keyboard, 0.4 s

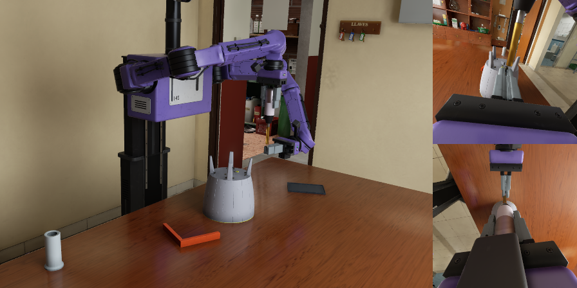R 200 252 1535, 0 100 0, 80 0 -60, 36. L 207 423 1537, -75 0 -66, -66 0 75, 3. Base. Camera 619, 1 26 97, 100 -4 0

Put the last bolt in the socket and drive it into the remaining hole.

R> d1 r1 x11 L> z3
